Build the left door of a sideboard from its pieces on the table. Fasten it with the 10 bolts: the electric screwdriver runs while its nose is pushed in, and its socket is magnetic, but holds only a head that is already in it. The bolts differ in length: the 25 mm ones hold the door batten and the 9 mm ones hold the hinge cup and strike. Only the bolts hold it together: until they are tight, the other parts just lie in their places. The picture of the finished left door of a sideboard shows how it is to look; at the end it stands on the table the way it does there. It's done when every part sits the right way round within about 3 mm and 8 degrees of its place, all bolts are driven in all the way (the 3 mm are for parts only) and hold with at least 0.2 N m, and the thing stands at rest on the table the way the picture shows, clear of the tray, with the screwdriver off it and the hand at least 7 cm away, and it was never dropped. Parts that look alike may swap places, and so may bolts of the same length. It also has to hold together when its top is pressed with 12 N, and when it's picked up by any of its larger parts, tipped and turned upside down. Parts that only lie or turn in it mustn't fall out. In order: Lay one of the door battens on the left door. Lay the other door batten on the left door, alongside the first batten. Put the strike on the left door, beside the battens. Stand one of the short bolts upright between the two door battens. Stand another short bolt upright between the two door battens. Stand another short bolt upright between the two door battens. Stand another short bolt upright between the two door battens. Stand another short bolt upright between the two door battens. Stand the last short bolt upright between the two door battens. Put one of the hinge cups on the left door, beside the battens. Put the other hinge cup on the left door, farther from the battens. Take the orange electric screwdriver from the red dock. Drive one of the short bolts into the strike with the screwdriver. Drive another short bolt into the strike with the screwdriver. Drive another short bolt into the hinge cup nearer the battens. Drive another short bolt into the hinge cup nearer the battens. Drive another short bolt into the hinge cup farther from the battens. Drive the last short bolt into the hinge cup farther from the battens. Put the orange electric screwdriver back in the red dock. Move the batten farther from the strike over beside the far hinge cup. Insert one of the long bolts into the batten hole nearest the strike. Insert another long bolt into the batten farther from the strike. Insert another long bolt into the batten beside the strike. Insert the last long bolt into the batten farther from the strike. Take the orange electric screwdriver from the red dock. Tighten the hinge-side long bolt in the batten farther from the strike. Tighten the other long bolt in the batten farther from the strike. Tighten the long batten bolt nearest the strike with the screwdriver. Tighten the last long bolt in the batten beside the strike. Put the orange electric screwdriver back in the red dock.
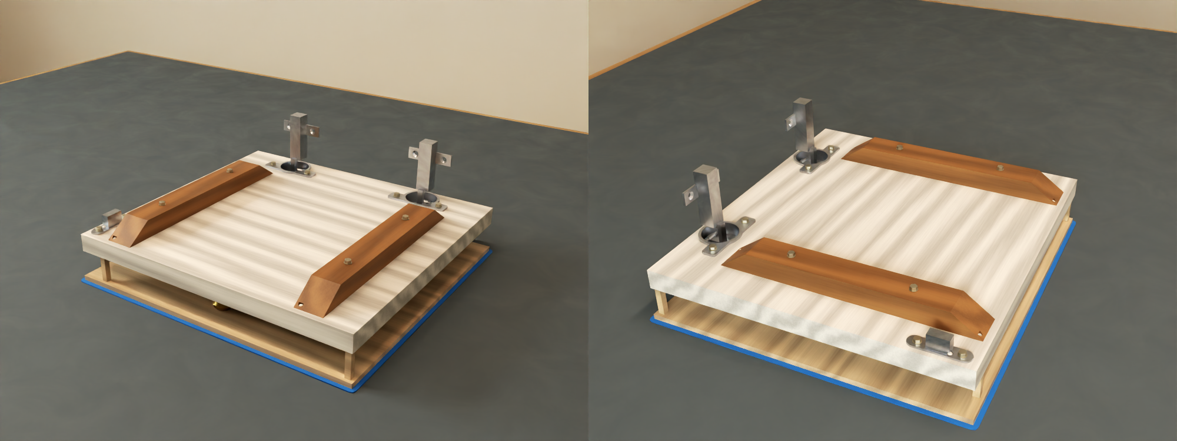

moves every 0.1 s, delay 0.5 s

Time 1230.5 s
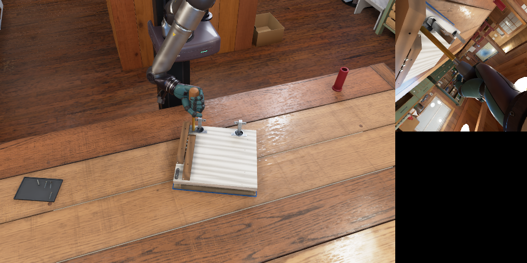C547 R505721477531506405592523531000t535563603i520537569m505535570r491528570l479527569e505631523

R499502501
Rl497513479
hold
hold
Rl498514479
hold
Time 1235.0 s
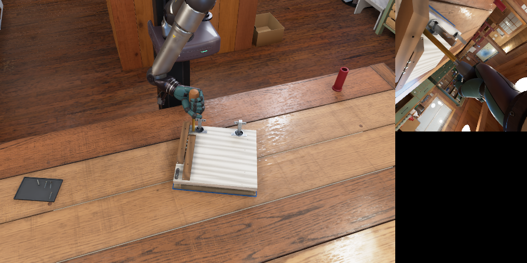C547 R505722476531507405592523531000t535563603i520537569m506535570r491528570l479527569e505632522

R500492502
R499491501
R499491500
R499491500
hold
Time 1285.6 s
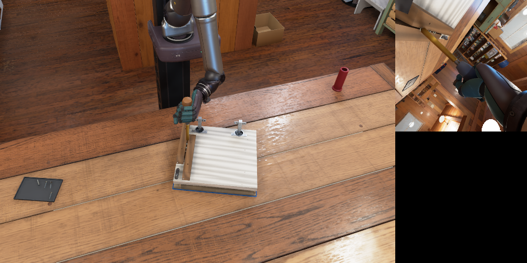C547 R479718471405505468532522408000t535563603i520537569m505535570r491528570l479527569e503621531

R499499502500500500500
R499497502
R499497502m499507485
R499495501
R499492501
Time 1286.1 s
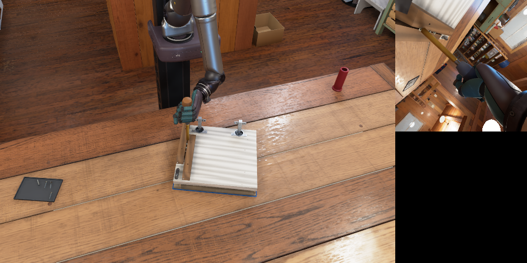C547 R479718471405506469532523408000t535563603i520537569m505535570r491528570l479527569e503621531

R499490501
R500490501
R500492500r498514481
hold
hold
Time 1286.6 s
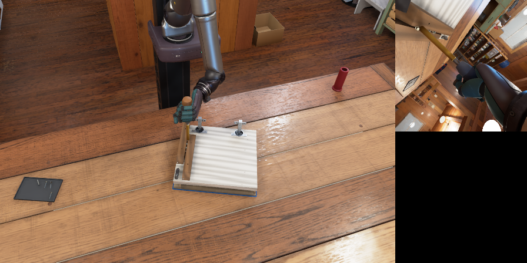C547 R479716471405506469532523408000t535563603i520537569m506535570r492528569l479527569e503620532

hold
hold
hold
Rm498508486
R499499501
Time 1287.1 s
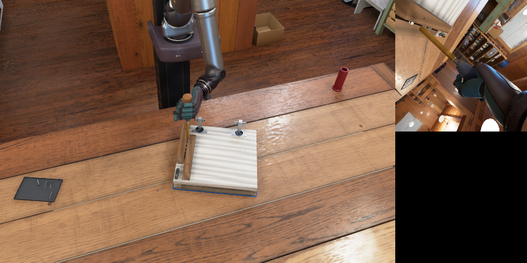C547 R479714471405505469532523408000t535563603i520537569m506535570r491528569l479527569e502618534

hold
hold
hold
Ri500507487
hold
hold
hold
hold
hold
Rm499508486
hold
hold
hold
Ri501507487
hold
hold
hold
hold
hold
hold
hold
hold
hold
hold
hold
hold
hold
hold
hold
hold
hold
hold
Rm498508487
hold
hold
hold
Rr498514480
hold
hold
hold
hold
hold
hold
Rm499508486
hold
hold
hold
hold
hold
Rl499514478
hold
hold
hold
hold
Rl498513479
hold
hold
hold
Rl498513479
hold
hold
Ri501507488r498514481
hold
hold
hold
hold
hold
Rm498508486
hold
hold
hold
hold
hold
hold
hold
hold
hold
Rm499508486
hold
hold
Ri501507487
hold
hold
hold
hold
hold
hold
hold
Rr499514480
hold
hold
hold
hold
hold
hold
hold
hold
Rr498514481
hold
hold
hold
hold
hold
hold
hold
hold
hold
hold
hold
hold
Rm498508485
hold
hold
hold
hold
hold
Rr498514481
Ri500507487
hold
hold
hold
hold
hold
hold
hold
hold
hold
hold
hold
Ri501507487m499508486
hold
hold
hold
hold
hold
hold
hold
hold
hold
hold
hold
hold
hold
hold
hold
hold
hold
Rm498508486
hold
hold
hold
hold
hold
hold
hold
hold
hold
hold
hold
Ri501507488
hold
Rm499508486
hold
hold
hold
hold
hold
hold
hold
hold
hold
hold
hold
hold
hold
hold
hold
hold
hold
hold
hold
hold
Ri501507487
hold
hold
hold
hold
Rm498508486
hold
hold
hold
hold
hold
hold
hold
hold
hold
hold
hold
hold
hold
hold
Rm499508486
hold
hold
hold
hold
hold
hold
hold
hold
hold
hold
hold
hold
hold
hold
hold
hold
hold
Ri500507488m498508486
hold
hold
hold
hold
hold
hold
hold
hold
Ri501507487
hold
hold
Rm499508486r499514480
hold
hold
hold
hold
hold
hold
Rr498514481
hold
hold
hold
hold
hold
hold
hold
hold
hold
hold
hold
hold
hold
Rr498514481
Rm498508486
hold
hold
hold
hold
hold
hold
hold
hold
hold
hold
hold
hold
Rm499508486
hold
hold
hold
hold
hold
Ri501507487
hold
hold
Rl498513478
hold
hold
hold
hold
hold
hold
hold
hold
Rl498513479
hold
Rm498508486
hold
hold
hold
hold
hold
hold
hold
hold
hold
hold
hold
hold
Rm499508486
Ri501507488
hold
hold
hold
hold
hold
hold
hold
hold
hold
hold
hold
hold
hold
hold
hold
hold
Rm498508486l498514479
hold
hold
hold
hold
hold
hold
hold
hold
hold
hold
hold
hold
hold
Rm499508486
Ri500507487
hold
hold
hold
hold
hold
Ri501507487
hold
hold
hold
hold
hold
hold
hold
hold
hold
hold
hold
hold
Rm498508486
hold
hold
hold
Rl498513479
hold
hold
hold
hold
hold
hold
hold
Rm499508486
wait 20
Ri501507487
hold
Rm498508486
hold
hold
hold
hold
hold
hold
hold
hold
hold
hold
hold
hold
Rm499508486
hold
hold
hold
hold
hold
hold
hold
hold
hold
hold
hold
hold
hold
hold
hold
Ri501507488
hold
hold
Rm498508486
hold
hold
hold
hold
hold
hold
hold
hold
hold
hold
Rl498514479
hold
hold
Rm499508486
hold
hold
hold
hold
hold
hold
hold
hold
hold
hold
hold
hold
hold
hold
hold
Ri500507487m498508486
hold
hold
hold
hold
Ri501507487
hold
hold
hold
hold
hold
Rm499508486
hold
hold
hold
hold
hold
hold
hold
hold
hold
hold
hold
Rl497513480
hold
hold
hold
Rl498513479
hold
hold
hold
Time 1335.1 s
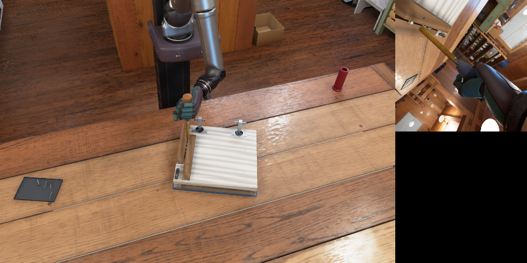C547 R479714471405505469531523408000t535563603i520537569m506535570r491528569l479527569e502618534

hold
hold
Rl498513479
hold
Ri501507487
hold
hold
Rm498508486
hold
Rl499513479
hold
hold
hold
Rl498513478
hold
hold
hold
hold
Rm499508486
hold
hold
hold
Rl498513479
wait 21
Rr498514482
hold
hold
hold
hold
hold
hold
hold
hold
hold
Rm498508486r499514481
hold
hold
Rr498514481
hold
hold
hold
hold
hold
hold
Rl498513478
hold
hold
hold
Rm499508486
hold
hold
hold
hold
hold
hold
hold
hold
hold
hold
hold
hold
Ri501507488
hold
hold
hold
Rr498514480
hold
hold
Rl499514479
hold
hold
hold
Rl498513479
hold
hold
hold
Rl498513479
hold
hold
hold
hold
R499498503
R498495507
R498497509
R498505508
R498510505
R499509502i500507487
R499503501500500499500
Rm498508487
